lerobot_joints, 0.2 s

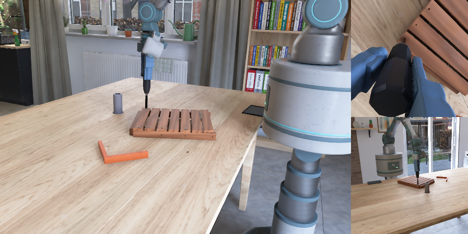R joints -6 49 90 2 39 -42, 643 66 176, 3 3 -100, -71 71 0, 29. Torso joints 285. Base. Camera 65 1122 405, 37 -87 -32, -92 -40 3
{"j1.pos": -5.6, "j2.pos": 49.3, "j3.pos": 90.3, "j4.pos": 2.1, "j5.pos": 38.5, "j6.pos": -41.6, "grip.pos": 32, "t1.pos": 284.9, "forward.pos": 0.0, "left.pos": 0.0, "turn_left.pos": 0.0}

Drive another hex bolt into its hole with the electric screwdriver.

{"j1.pos": -5.6, "j2.pos": 49.8, "j3.pos": 90.5, "j4.pos": 1.7, "j5.pos": 37.7, "j6.pos": -41.1, "grip.pos": 0, "t1.pos": 284.6, "forward.pos": 0.0, "left.pos": -0.1, "turn_left.pos": 0.0}
